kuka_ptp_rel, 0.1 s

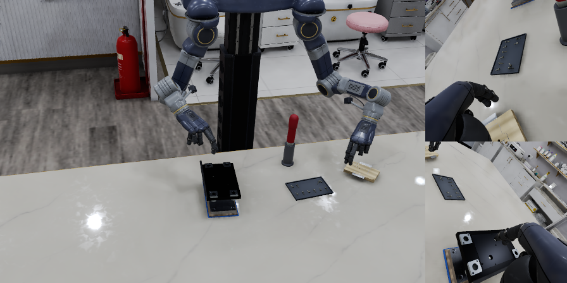R joints 84 24 -59 111 61 -89 -44, 422 -270 163, 14 12 -98, 75 63 18, 96, tips 15 -13 123, 23 105 124, 6 106 125, -10 40 66, -22 39 59. L joints 78 29 -61 90 57 -83 -56, 443 315 67, 0 0 -100, -71 71 0, 88, tips 15 5 125, 24 -98 126, 6 -98 125, -10 -40 66, -21 -39 60. Torso joints 591. Base. Camera 1796 -531 1149, -80 18 -57, 20 98 2

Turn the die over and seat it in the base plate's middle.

L: PTP_REL {A1 -0.05, A2 -0.65, A3 -0.18, A4 -1.13, A5 -0.43, A6 0.99, A7 -1.06}
